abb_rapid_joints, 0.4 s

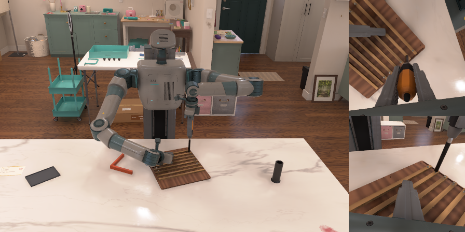R joints 70 20 -84 75 -46 90 -97, 482 20 790, -76 46 -46, 51 86 0, 0. L joints 102 36 -90 128 -79 90 -19, 452 130 914, 0 1 -100, -93 36 1, 27. Torso joints 582. Base. Camera 1933 -155 1775, -88 12 -45, 12 99 3
T_ROB_R: MoveAbsJ [69.9,19.7,-84.4,75.0,-45.8,90.5,-97.4], vmax, fine, tool0;
T_ROB_R: g_MoveTo 0.0;
T_ROB_L: MoveAbsJ [101.6,36.2,-90.3,128.1,-78.6,89.7,-18.9], vmax, fine, tool0;
T_ROB_L: g_MoveTo 26.8;
Set_torso [582.5];
Set_base [0.0,0.0,0.0];

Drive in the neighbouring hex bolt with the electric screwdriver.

T_ROB_R: MoveAbsJ [69.8,19.7,-84.7,75.1,-46.3,90.2,-97.3], vmax, fine, tool0;
T_ROB_L: MoveAbsJ [101.2,36.4,-90.5,128.3,-79.4,89.3,-19.0], vmax, fine, tool0;
T_ROB_L: g_MoveTo 16.8;
Set_base [0.0,0.1,0.0];
